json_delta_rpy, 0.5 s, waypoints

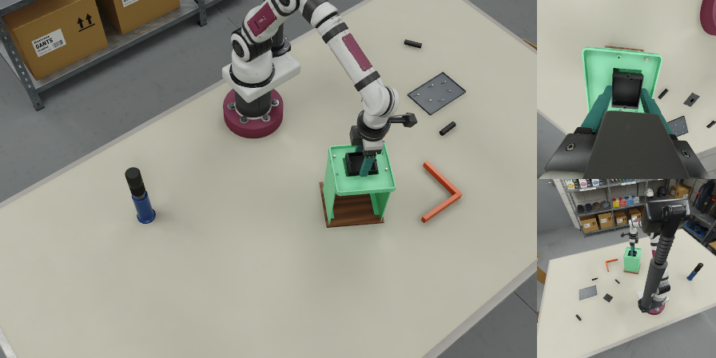R 395 23 967, -9 5 -99, -84 53 10, 51. Camera 899 -643 2135, -43 33 -84, 61 79 0

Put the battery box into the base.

{"arm": {"position": {"x": 0.0, "y": 0.3, "z": -6.9}, "rotation": {"roll": -3.1, "pitch": -5.0, "yaw": 0.1}, "grip": 0.52}}
